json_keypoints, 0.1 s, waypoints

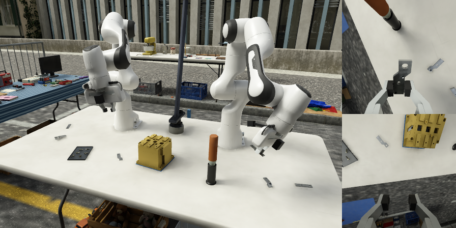R 531 -137 313, -5 19 -98, 3 98 19, 32. L 480 536 205, 11 -42 -90, -87 39 -29, 17. Camera 1435 523 689, -87 -34 -35, -36 93 0
{"right": {"points": [536.6, -159.8, 431.2, 530.3, -163.1, 308.6, 531.8, -111.7, 318.2]}, "left": {"points": [467.1, 585.9, 312.8, 463.8, 542.9, 199.3, 496.1, 528.3, 209.9]}}

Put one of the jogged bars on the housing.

{"right": {"points": [537.5, -172.1, 424.1, 524.4, -153.3, 303.5, 528.4, -104.5, 322.0]}, "left": {"points": [465.1, 539.0, 339.8, 469.9, 475.4, 237.2, 492.6, 465.2, 248.2]}}
